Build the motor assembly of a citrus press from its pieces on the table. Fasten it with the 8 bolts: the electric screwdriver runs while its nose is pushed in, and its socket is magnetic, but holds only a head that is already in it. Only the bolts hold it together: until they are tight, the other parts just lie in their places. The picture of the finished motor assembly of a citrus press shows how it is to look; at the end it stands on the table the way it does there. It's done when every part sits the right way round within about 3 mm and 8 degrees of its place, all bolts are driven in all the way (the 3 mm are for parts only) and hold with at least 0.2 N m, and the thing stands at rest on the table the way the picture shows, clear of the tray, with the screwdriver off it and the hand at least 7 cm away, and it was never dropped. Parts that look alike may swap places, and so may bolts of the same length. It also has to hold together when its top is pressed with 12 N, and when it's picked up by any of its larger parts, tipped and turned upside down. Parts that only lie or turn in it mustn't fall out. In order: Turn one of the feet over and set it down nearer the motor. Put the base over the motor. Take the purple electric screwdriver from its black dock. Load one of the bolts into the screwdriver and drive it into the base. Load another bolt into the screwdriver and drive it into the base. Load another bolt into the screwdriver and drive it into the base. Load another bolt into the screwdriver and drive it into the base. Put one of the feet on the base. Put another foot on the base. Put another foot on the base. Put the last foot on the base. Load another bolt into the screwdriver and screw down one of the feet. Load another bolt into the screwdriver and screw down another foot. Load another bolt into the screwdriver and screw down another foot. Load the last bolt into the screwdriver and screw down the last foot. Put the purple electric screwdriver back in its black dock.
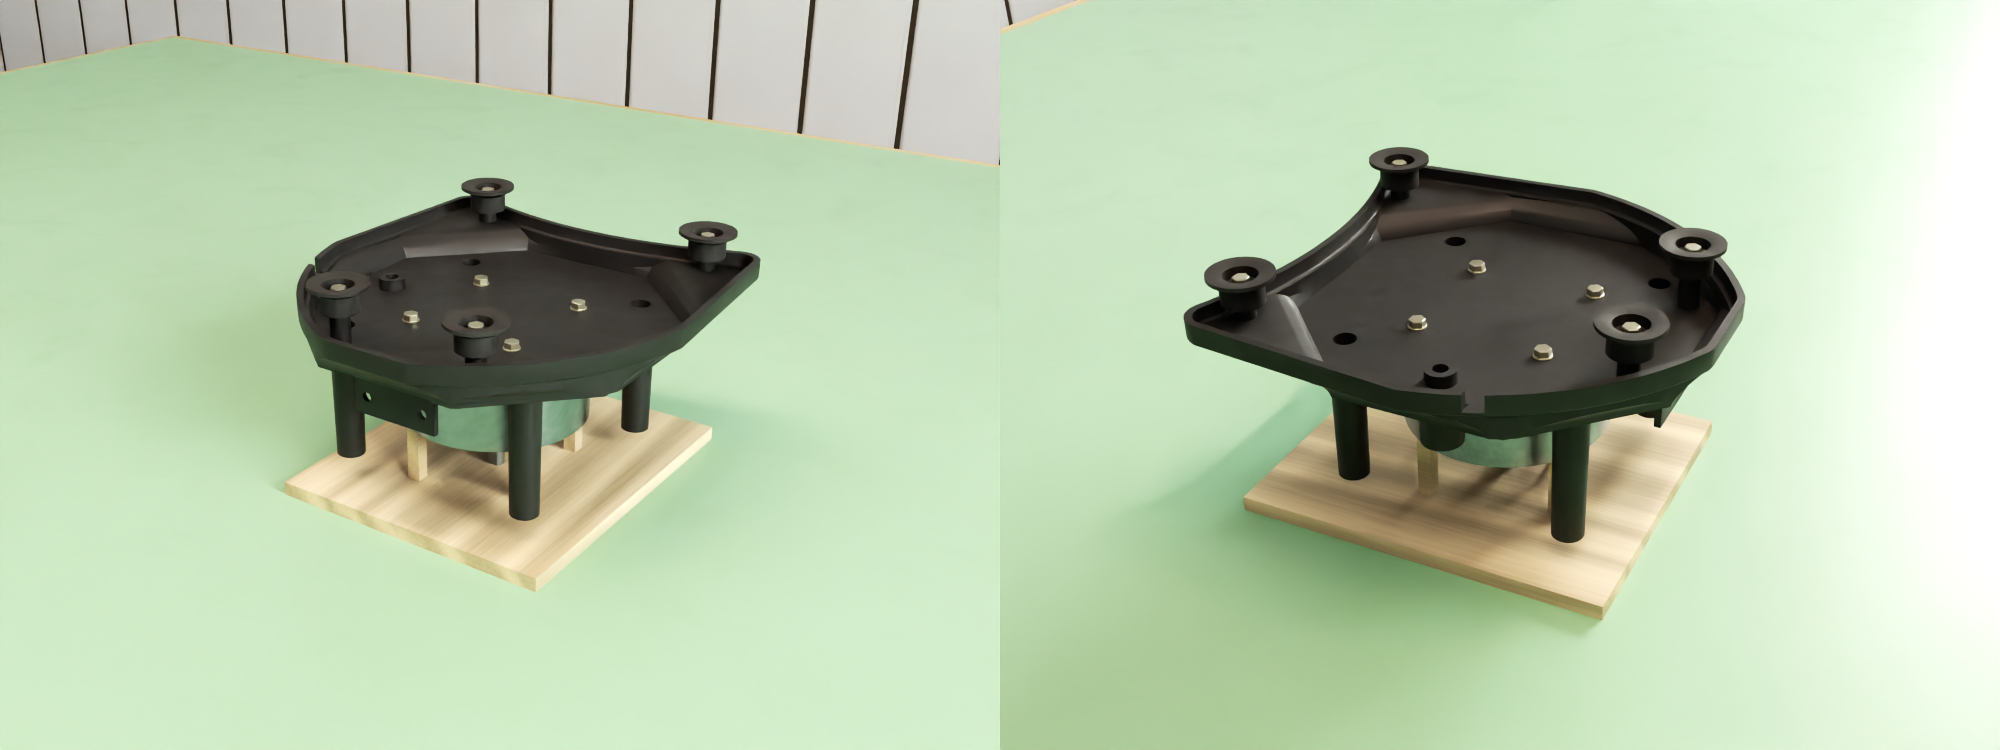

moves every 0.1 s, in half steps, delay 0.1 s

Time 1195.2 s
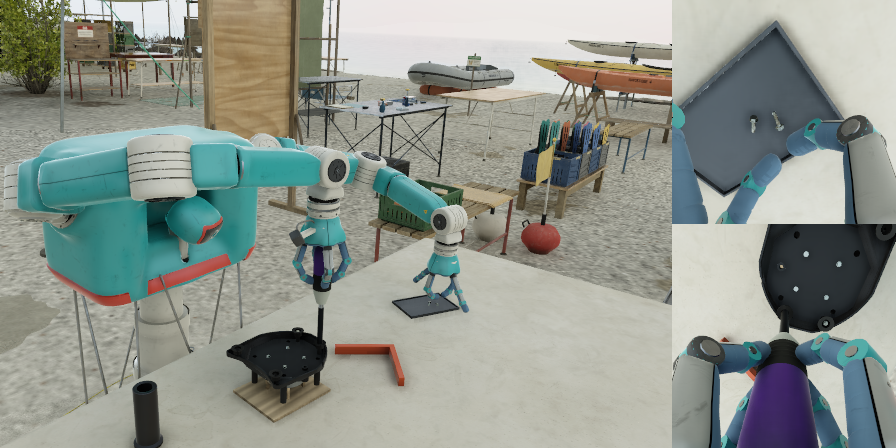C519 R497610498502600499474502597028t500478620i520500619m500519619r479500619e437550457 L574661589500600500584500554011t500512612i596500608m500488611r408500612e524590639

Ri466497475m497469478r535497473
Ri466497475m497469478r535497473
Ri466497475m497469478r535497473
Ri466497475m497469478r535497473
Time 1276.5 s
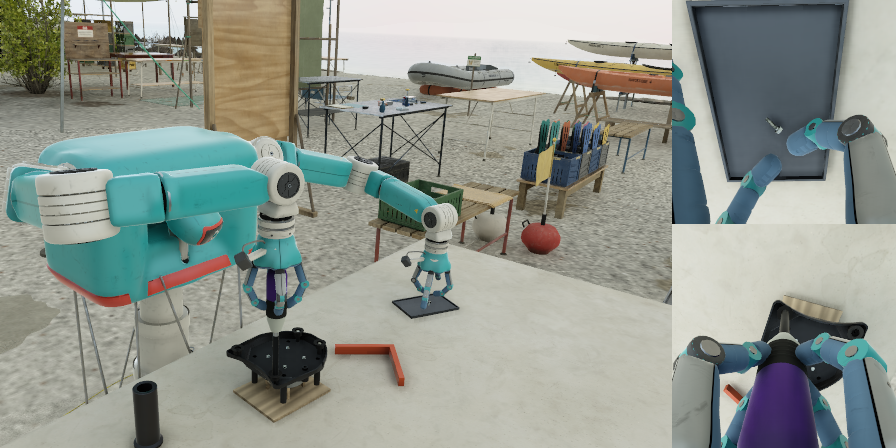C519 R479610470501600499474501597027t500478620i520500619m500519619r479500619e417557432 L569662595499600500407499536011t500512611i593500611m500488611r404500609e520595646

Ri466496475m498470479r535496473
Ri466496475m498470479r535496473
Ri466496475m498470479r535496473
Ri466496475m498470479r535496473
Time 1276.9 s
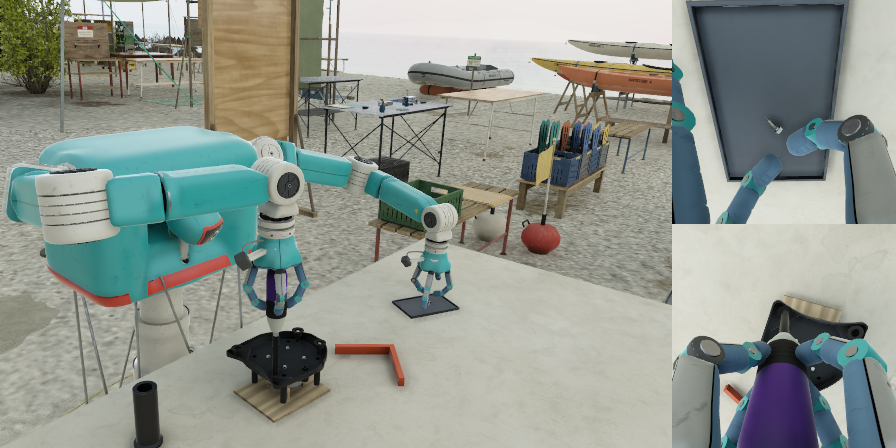C519 R479610470501600499474501597027t500478620i520500619m500519619r479500619e417557432 L569662595499600500407499536011t500512611i593500611m500488611r404500609e520595646

Ri466496475m498470479r535496473
Ri466496475m498470479r535496474
Ri466496475m498470479r535496474
Ri466496475m498470479r535496473
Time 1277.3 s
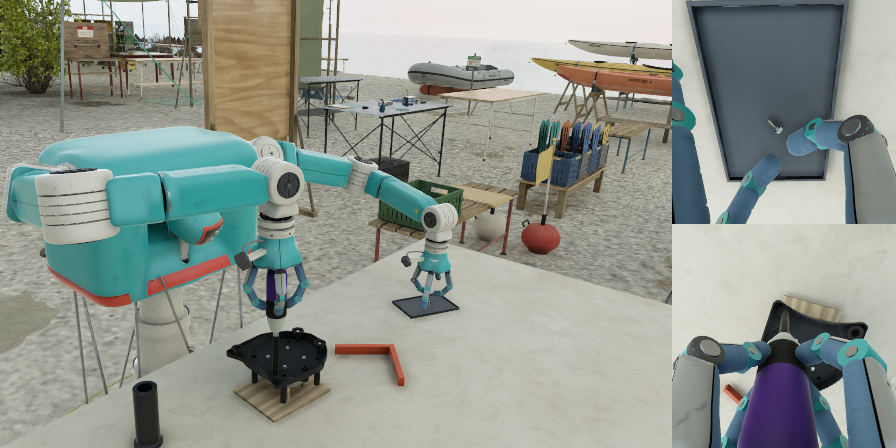C519 R479610470501600499474501597027t500478620i520500619m500519619r479500619e417557432 L569662595499600500407499536011t500512611i593500611m500488611r404500609e520595646

Ri466496475m498470479r535496473
Ri466496475m498470479r535496473
Ri466496475m498470479r535496473
Ri466496475m498470479r535496473
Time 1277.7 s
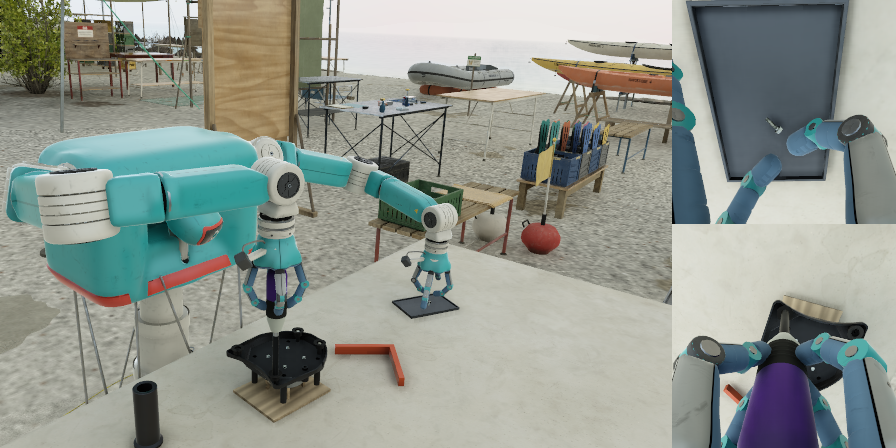C519 R479610470501600499474501597027t500478620i520500619m500519619r479500619e417557432 L569662595499600500407499536011t500512611i593500611m500488611r404500609e520595646

Ri466496475m498470479r535496474
Ri466496475m498470479r535496474
Ri466496475m498470479r535496473
Ri466496475m498470479r535496473
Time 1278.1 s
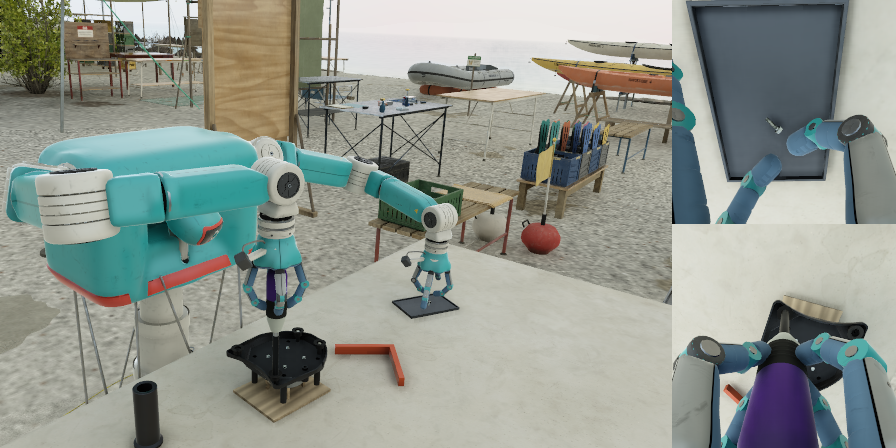C519 R479610470501600499474501597027t500478620i520500619m500519619r479500619e417557432 L569662595499600500407499536011t500512611i593500611m500488611r404500609e520595646

Ri466496475m498470479r535496473
Ri466496475m498470479r535496473
Ri466496475m498470479r535496473
Ri466496475m498470479r535496474
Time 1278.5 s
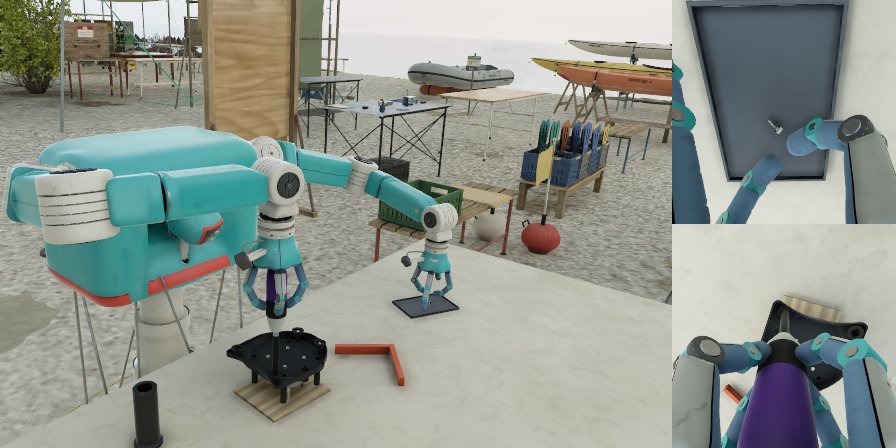C519 R479610470501600499474501597027t500478620i520500619m500519619r479500619e417557432 L569662595499600500407499536011t500512611i593500611m500488611r404500609e520595646

Ri466496475m498470479r535496474
Ri466496475m498470479r535496473
Ri466496475m498470479r535496473
Ri466496475m498470479r535496473
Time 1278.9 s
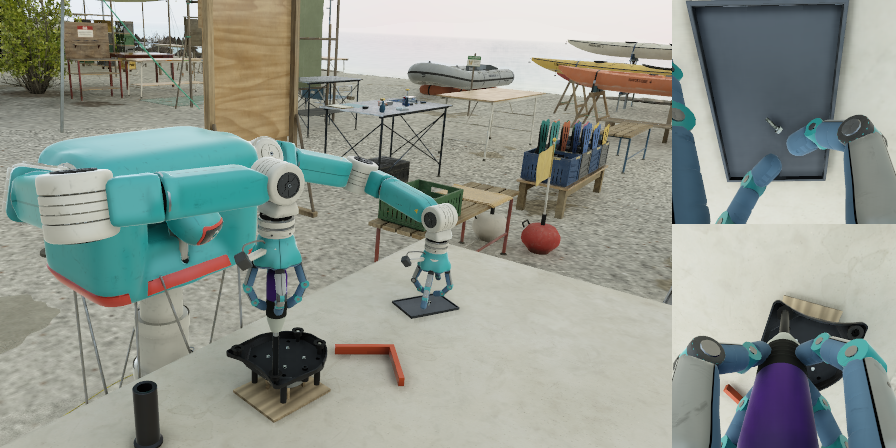C519 R479610470501600499474501597027t500478620i520500619m500519619r479500619e417557432 L569662595499600500407499536011t500512611i593500611m500488611r404500609e520595646

Ri466496475m498470479r535496473
Ri466496475m498470479r535496473
Ri466496475m498470479r535496474
Ri466496475m498470479r535496474
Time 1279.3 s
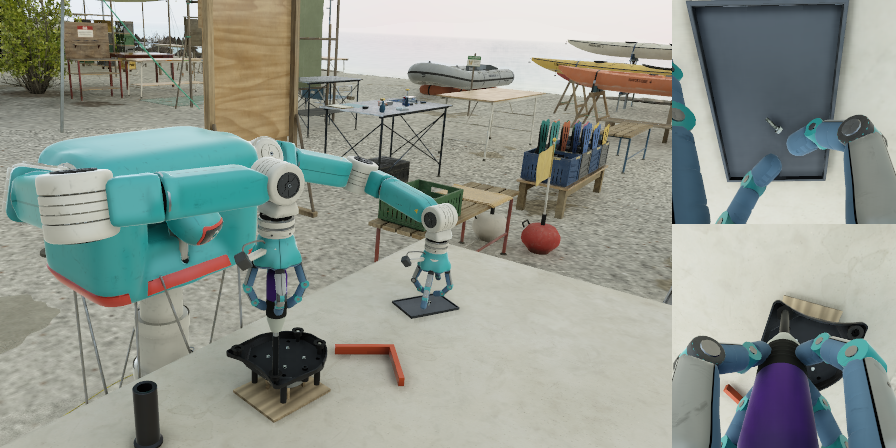C519 R479610470501600499474501597027t500478620i520500619m500519619r479500619e417557432 L569662595499600500407499536011t500512611i593500611m500488611r404500609e520595646

Ri466496475m498470479r535496473
Ri466496475m498470479r535496473
Ri466496475m498470479r535496473
Ri466496475m498470479r535496473
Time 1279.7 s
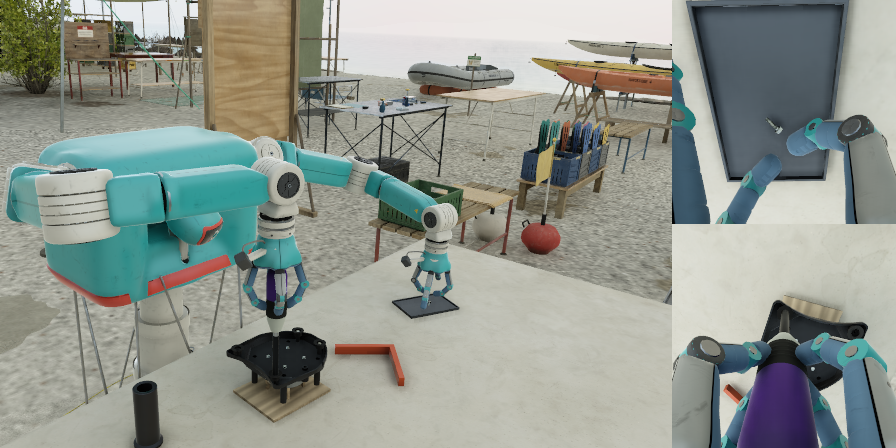C519 R479610470501600499474501597027t500478620i520500619m500519619r479500619e417557432 L569662595499600500407499536011t500512611i593500611m500488611r404500609e520595646

Ri466496475m498470479r535496474
Ri466496475m498470479r535496474
Ri466496475m498470479r535496473
Ri466496475m498470479r535496473
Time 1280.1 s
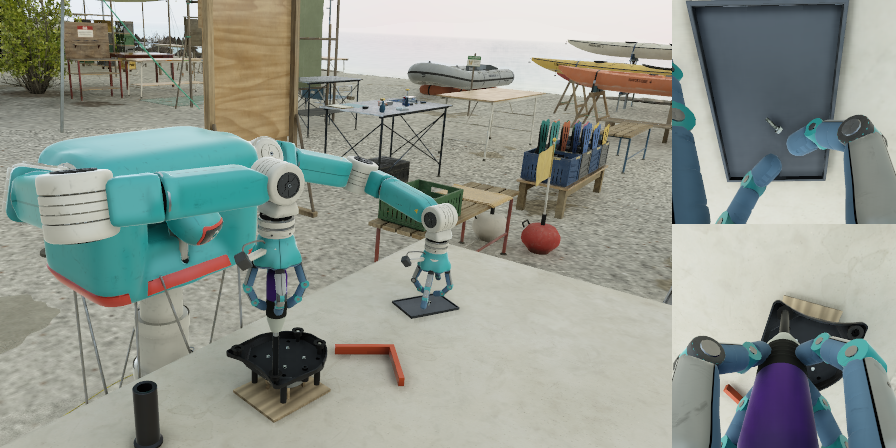C519 R479610470501600499474501597027t500478620i520500619m500519619r479500619e417557432 L569662595499600500407499536011t500512611i593500611m500488611r404500609e520595646

Ri466496475m498470479r535496473
Ri466496475m498470479r535496473
Ri466496475m498470479r535496474
Ri466496475m498470479r535496474
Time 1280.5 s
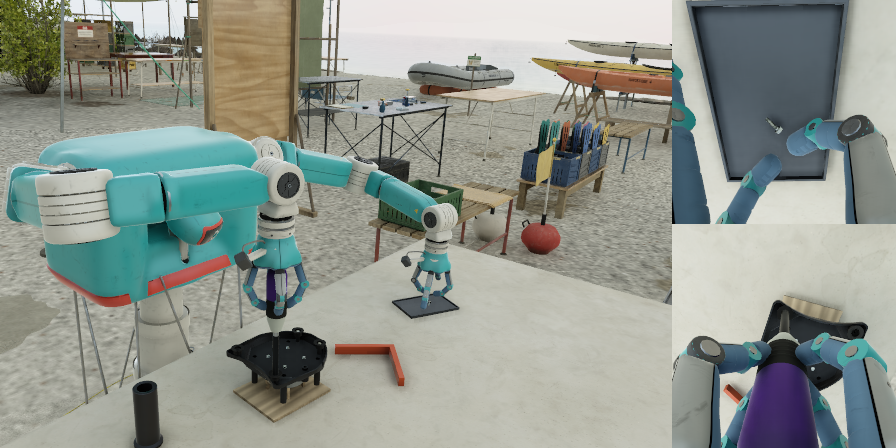C519 R479610470501600499474501597027t500478620i520500619m500519619r479500619e417557432 L569662595499600500407499536011t500512611i593500611m500488611r404500609e520595646

Ri466496475m498470479r535496473
Ri466496475m498470479r535496473
Ri466496475m498470479r535496473
Ri466496475m498470479r535496473
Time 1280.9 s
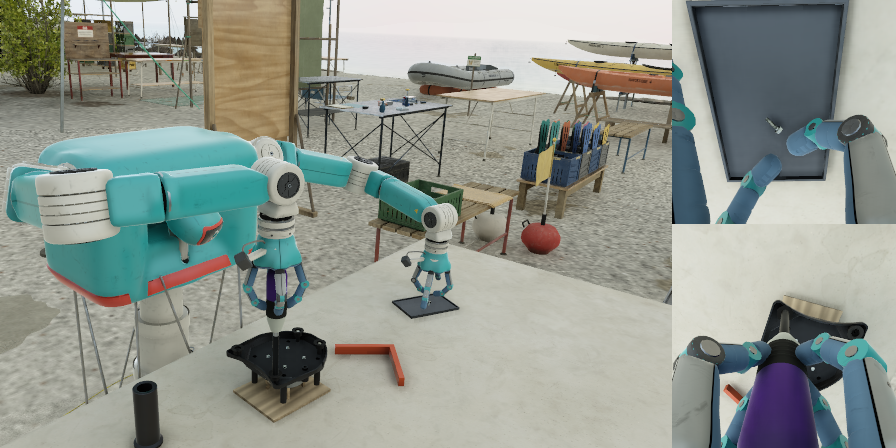C519 R479610470501600499474501597027t500478620i520500619m500519619r479500619e417557432 L569662595499600500407499536011t500512611i593500611m500488611r404500609e520595646

Ri466496475m498470479r535496473
Ri466496475m498470479r535496474
Ri466496475m498470479r535496474
Ri466496475m498470479r535496473
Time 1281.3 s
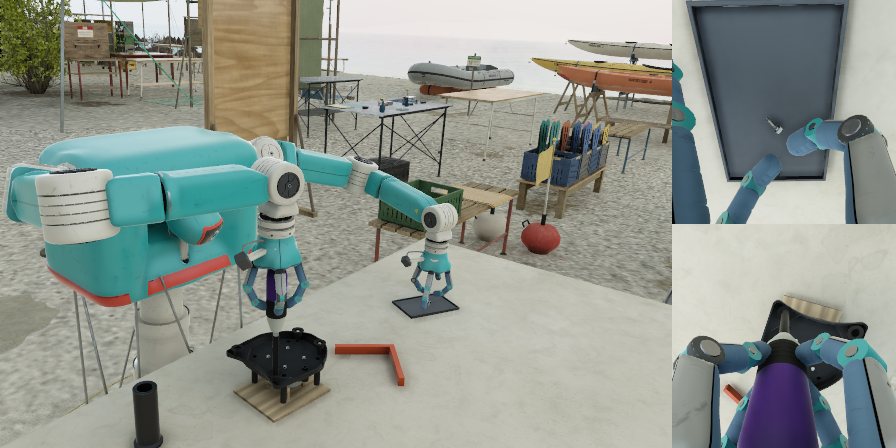C519 R479610470501600499474501597027t500478620i520500619m500519619r479500619e417557432 L569662595499600500407499536011t500512611i593500611m500488611r404500609e520595646

Ri466496475m498470479r535496473
Ri466496475m498470479r535496473
Ri466496475m498470479r535496473
Ri466496475m498470479r535496474
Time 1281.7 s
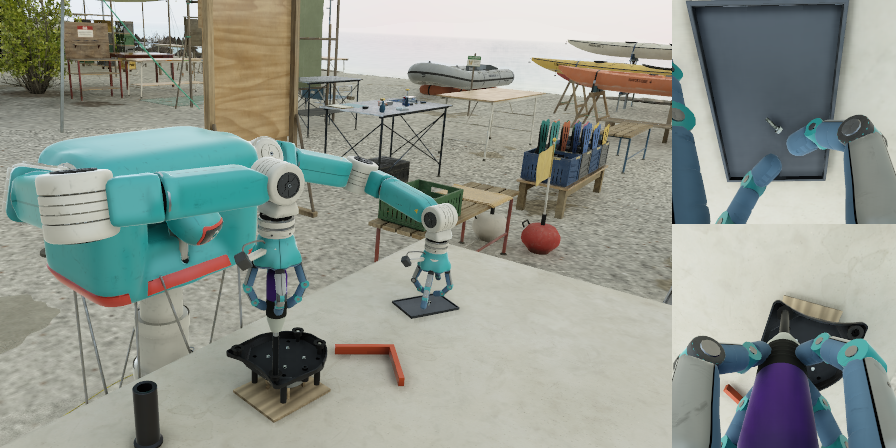C519 R479610470501600499474501597027t500478620i520500619m500519619r479500619e417557432 L569662595499600500407499536011t500512611i593500611m500488611r404500609e520595646

Ri466496475m498470479r535496474
Ri466496475m498470479r535496473
Ri466496475m498470479r535496473
Ri466496475m498470479r535496473
